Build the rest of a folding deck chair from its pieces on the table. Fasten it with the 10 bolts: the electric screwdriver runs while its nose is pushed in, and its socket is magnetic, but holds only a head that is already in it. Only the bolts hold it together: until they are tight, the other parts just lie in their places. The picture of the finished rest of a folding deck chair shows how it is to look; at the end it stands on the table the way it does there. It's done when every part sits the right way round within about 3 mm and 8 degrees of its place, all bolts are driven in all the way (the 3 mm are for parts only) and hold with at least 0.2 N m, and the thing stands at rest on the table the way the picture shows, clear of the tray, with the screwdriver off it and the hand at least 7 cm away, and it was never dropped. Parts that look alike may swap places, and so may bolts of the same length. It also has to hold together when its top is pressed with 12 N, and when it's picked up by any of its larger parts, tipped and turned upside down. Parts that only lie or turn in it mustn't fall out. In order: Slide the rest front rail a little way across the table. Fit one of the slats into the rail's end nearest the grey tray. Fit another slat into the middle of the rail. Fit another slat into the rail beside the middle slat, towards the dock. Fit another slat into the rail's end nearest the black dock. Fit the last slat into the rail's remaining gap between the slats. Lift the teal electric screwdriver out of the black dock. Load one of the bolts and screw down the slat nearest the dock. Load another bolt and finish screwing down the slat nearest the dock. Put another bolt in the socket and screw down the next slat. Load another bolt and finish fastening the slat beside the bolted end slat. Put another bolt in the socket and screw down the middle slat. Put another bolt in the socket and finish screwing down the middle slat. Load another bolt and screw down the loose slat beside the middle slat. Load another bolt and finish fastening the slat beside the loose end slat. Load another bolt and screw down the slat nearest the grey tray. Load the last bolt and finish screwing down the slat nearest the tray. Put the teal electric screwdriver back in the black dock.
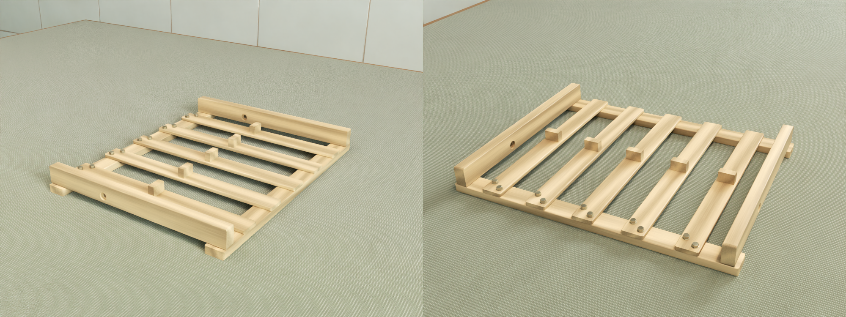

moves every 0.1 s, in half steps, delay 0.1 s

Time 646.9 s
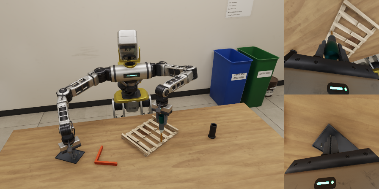C530 R394729469500600500417500444002e374659537 L527689496500600500416500554037e577633549

R500496500 L500510500
R500482500
R506462500
R520440505500498496500e492472504 L502510500
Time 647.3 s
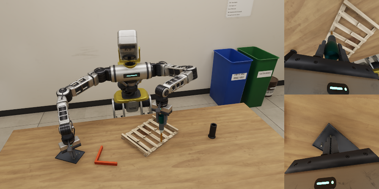C530 R394727469500600500417500444002e374658537 L527689496500600500416500554037e576633548

R542436513502492490500
R573458524503482480500
R599484531503474468500
R611494533501466456500 L502510500
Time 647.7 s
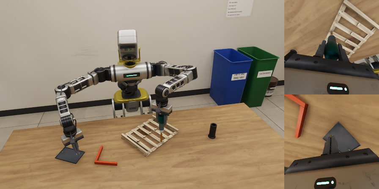C530 R403716472508600501421506439002e372654538 L527689496500600500416500554037e576633548

R613496535497462450500
R613494535493464450500
R613494535491464448500
R615494533487464448500
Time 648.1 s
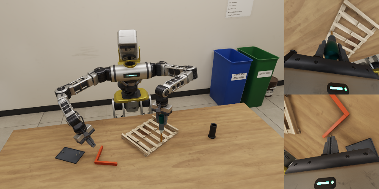C530 R428714480540592505446528420002e371658540 L527689496500600500416500554037e577633549

R613492533485468448500e504530502 L502510500
R611490533481470445500
R609488533479472445500 L502510500
R609488533477476445500
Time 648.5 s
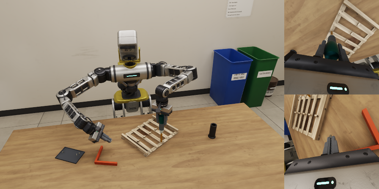C530 R452713487570571510480532407002e372665540 L527689496500600500416500554037e577633549

R607488533473480445500
R607490533471482447500
R605490533473486449500
R599490533477490459500 L502512500
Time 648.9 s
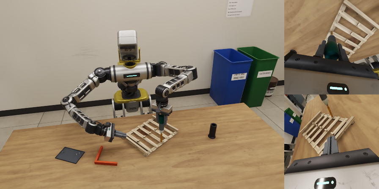C530 R476710495591540513507516402002e378678540 L527689496500600500416500554037e577633549

R587492528483494470500
R571494524490498482500
R552498515
R526500509e512498492 L500510500
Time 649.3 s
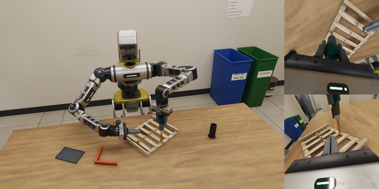C530 R493708500597520514514501401002e387690540 L527689496500600500416500554037e577633549

R506500502500500500500
hold
L502512500
hold
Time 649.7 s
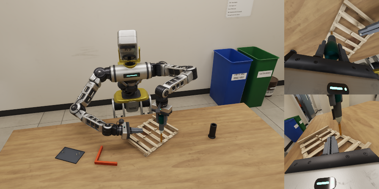C530 R498708502597518514514500401002e389690540 L527689496500600500416500554037e576633548

hold
hold
hold
hold
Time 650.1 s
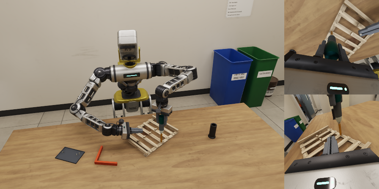C530 R498708502597518514514500401002e389690540 L527690496500600500415500553037e577633548

hold
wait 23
L500506500
L500502500
L494502510494500496500
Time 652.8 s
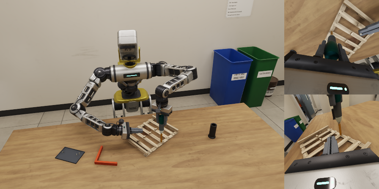C530 R498708502597519514514500401002e389690540 L527689496500600500416500554037e576633548

L485504522484500488500
L477508533476500481500
L471512537471500479500
L471516539471500477500
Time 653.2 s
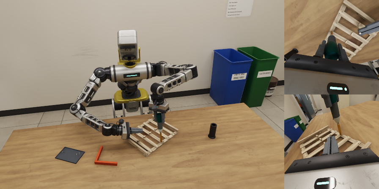C530 R498708502597518514514500401002e389690540 L524689500509599489416513553037e577630550

L473516537471500477500e472474491
L479510529476500483500
L487500520486500490500
L494484510494502496500
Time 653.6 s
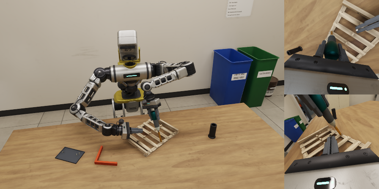C530 R498708502597518514514500401002e389690540 L518692508524592468420538547037e572625548

L496468502
L498450494510510502500
R500502500 L500432484520518505500
L501416478526524507500
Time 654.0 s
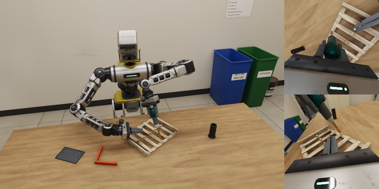C530 R498708502597518514514500401002e389690540 L517686508524592468422538550037e572622549

L495408478528528509500
L485416480528530511500
L474432481526532513500
L460456483524530513500
